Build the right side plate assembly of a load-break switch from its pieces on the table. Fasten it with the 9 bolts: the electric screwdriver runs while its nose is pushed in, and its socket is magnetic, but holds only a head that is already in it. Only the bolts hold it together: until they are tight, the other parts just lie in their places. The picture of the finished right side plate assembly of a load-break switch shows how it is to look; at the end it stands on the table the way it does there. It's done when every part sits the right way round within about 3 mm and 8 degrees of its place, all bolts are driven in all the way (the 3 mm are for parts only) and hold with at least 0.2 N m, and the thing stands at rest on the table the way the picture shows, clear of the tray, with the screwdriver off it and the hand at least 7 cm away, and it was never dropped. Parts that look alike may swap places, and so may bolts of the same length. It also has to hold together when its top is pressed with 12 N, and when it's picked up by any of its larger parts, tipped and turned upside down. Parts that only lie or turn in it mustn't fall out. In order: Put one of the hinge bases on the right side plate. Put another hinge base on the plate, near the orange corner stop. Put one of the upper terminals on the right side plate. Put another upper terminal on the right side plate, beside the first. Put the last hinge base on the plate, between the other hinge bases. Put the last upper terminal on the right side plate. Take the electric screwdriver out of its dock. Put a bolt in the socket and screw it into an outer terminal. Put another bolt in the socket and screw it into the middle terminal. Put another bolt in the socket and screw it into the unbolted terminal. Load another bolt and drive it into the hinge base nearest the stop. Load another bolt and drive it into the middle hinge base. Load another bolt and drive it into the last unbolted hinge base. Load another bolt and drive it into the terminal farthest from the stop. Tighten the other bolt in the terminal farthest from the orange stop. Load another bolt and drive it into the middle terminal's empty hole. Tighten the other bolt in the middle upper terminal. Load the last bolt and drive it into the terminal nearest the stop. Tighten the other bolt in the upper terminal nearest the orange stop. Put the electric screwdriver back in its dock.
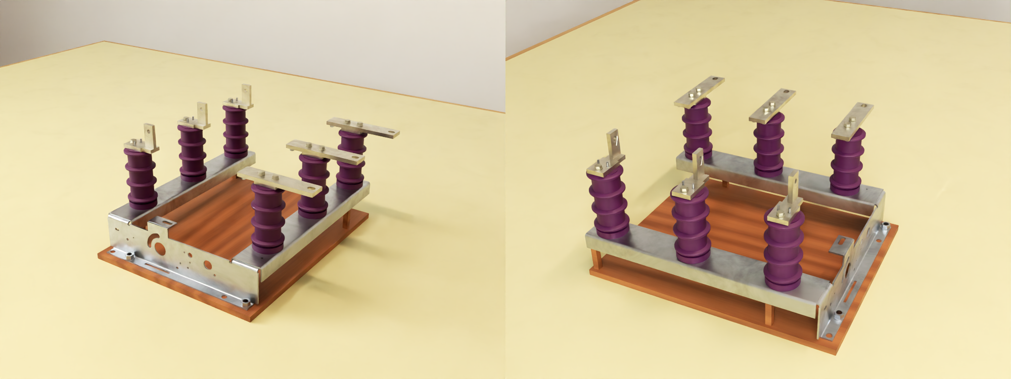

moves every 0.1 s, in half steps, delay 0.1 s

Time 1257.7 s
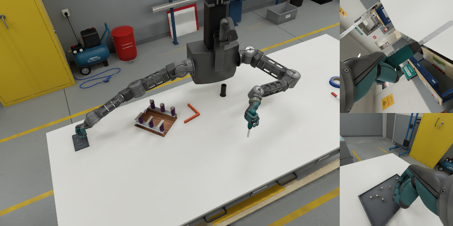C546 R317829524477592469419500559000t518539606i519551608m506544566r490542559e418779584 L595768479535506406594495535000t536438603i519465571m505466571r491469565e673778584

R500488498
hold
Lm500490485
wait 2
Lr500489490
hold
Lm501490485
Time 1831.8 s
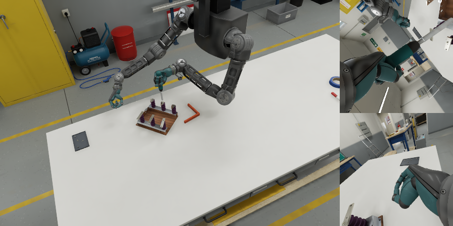C546 R384803564547558434415510448000t518539606i520550607m507544570r490541562e453756662 L457748554476499403597495476000t536437603i520464571m506466570r491468564e561772545

Lm500488489
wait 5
Lm500488490
hold
Lr498491490
hold
hold
Lr499491490
hold
hold
Lm499488490
hold
hold
Lr500491490
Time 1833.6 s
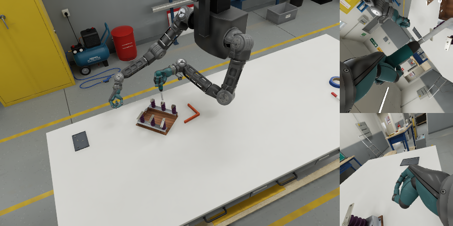C546 R384803564547558434415510448000t518539606i520550607m507544570r490541562e453756662 L457748554476499403597495476000t536437603i520464571m505466570r490468564e561772545

Lm500488489
hold
hold
hold
hold
hold
Lm500489488
hold
hold
Lr499491490
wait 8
Lm500489488
hold
hold
hold
hold
Lm500489487
hold
hold
hold
hold
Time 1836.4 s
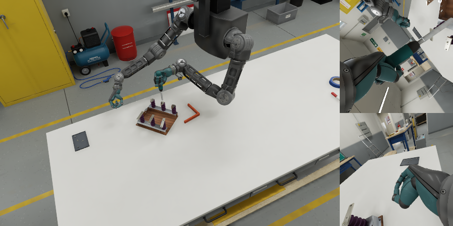C546 R384803564547558434415510448000t518539606i520550607m507544570r490541562e453756662 L457748554476499403597495476000t536437603i520464571m506466569r491468564e561772545

Lm500488489
hold
hold
hold
Li501492486m500488490
hold
hold
Lm500488490
hold
hold
hold
Lm500488490
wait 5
Lm500489488r499490491
Li501492485
hold
hold
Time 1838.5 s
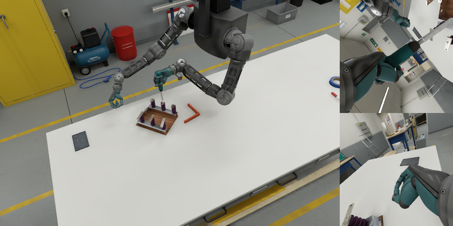C546 R384803564547558434415510448000t518539606i520550607m507544570r490541562e453756662 L457748554476499403597495476000t536437603i520464571m506465570r491468564e561772545

hold
hold
hold
hold
hold
hold
Lr499491490
hold
hold
Lm500489487
hold
hold
hold
hold
Lm500488489
hold
hold
hold
Lm500488490
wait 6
Lm499487490
Lr500490490
hold
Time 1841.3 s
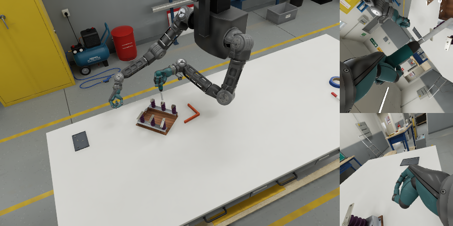C546 R384803564547558434415510448000t518539606i520550607m507544570r490541562e453756662 L457748554476499403597495476000t536437603i520464571m505466570r491468564e561772545

hold
hold
hold
hold
Lm500488489
hold
Lm500489488
Lr499490490
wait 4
Lm501489488
hold
Li502492485
hold
Lm500489488
hold
Lr498490491
hold
hold
Li501492485
Lm499489487
hold
Lr499491490
hold
